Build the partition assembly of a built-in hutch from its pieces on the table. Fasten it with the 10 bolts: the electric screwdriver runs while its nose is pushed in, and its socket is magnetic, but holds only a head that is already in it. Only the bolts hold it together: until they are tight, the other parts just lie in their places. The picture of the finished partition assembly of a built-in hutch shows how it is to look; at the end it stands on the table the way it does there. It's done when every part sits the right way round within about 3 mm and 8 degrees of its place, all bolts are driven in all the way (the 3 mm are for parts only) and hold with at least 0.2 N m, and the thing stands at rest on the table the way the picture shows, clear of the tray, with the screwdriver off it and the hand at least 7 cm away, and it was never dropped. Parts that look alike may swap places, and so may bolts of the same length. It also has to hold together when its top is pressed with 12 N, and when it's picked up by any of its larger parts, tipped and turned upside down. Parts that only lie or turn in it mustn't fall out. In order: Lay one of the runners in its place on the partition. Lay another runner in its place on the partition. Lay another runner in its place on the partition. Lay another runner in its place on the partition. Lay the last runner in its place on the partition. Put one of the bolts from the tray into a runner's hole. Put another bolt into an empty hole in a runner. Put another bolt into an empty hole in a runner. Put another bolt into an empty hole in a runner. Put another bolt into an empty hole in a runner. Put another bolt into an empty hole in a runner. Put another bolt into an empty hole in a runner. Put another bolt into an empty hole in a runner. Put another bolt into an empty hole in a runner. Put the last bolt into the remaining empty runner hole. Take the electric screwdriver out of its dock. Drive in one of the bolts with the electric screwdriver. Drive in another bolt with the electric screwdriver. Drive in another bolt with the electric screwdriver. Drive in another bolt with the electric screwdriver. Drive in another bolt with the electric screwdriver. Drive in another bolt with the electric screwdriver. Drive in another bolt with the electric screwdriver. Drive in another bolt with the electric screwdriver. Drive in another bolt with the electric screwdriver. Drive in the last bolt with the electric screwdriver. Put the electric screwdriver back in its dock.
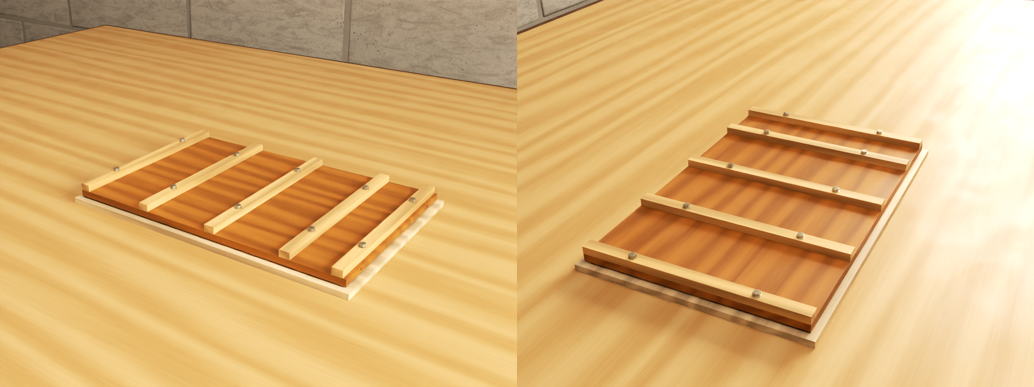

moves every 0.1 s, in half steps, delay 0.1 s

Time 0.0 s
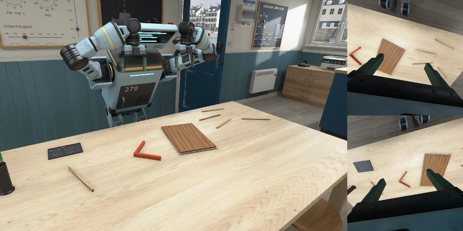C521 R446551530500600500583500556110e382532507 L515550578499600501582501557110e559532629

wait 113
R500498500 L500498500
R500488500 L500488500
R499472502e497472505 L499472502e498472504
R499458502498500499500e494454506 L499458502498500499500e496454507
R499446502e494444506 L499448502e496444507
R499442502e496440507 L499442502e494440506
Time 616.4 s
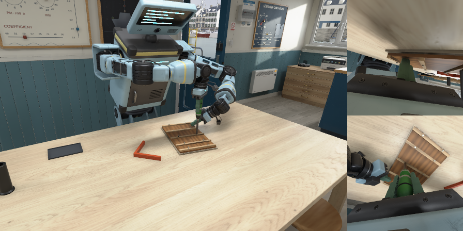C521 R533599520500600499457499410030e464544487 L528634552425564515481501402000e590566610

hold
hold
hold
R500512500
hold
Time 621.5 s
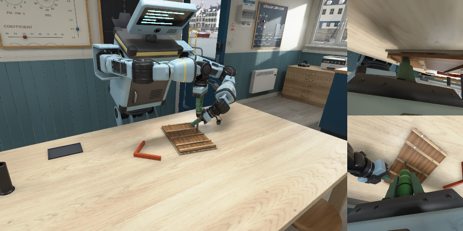C521 R533596520500600499456499410030e464542487 L528634552424564515481501402000e590566610

R471488491
R449498484
R434502476
R425504471
R423506470
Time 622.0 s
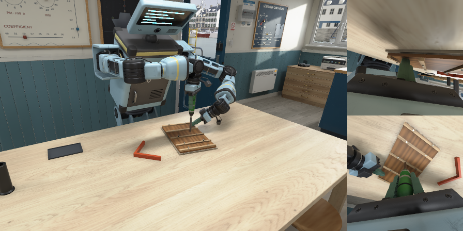C521 R523593516500600499456499410030e455541480 L528634552424564515481501402000e590565610

R436506475
R458508484
R477508492
hold
R499502497
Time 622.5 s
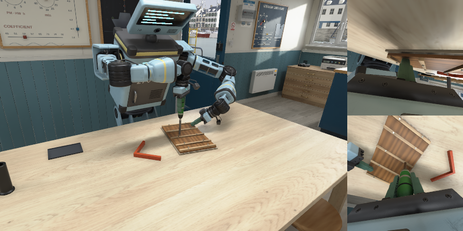C521 R508596511500600499456499410030e442542472 L528634552424564515481501402000e590565610

hold
hold
hold
hold
hold
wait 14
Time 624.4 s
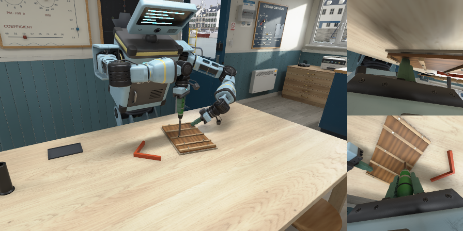C521 R508596511500600499456499410030e442543472 L528634552424564515481501402000e590566610

hold
hold
hold
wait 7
R500500500
R496502503
